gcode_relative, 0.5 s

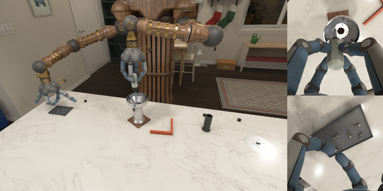R 612 -642 825, -1 1 -100, 99 16 -1, 8, tips 0 -14 163, 146 0 158, 0 14 163, -144 0 160. L 623 -29 1057, 2 -2 -100, 0 100 -2, 27, tips 0 23 177, 22 -1 176, -2 -24 177, -24 2 177. Base. Camera 1384 189 1434, -83 -18 -53, -19 98 -5

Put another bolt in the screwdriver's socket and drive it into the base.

T1 G91 G1 X-0.9 Y0.1 Z-5.9 A-0.2 B-0.1 C0.1 S8.1
T2 G91 G1 X0.0 Y0.0 Z0.0 A0.0 B0.0 C0.0 S11.8
T2 M100 (index) -1.1 -0.3 0.1
T2 M100 (ring) -0.2 1.1 0.3
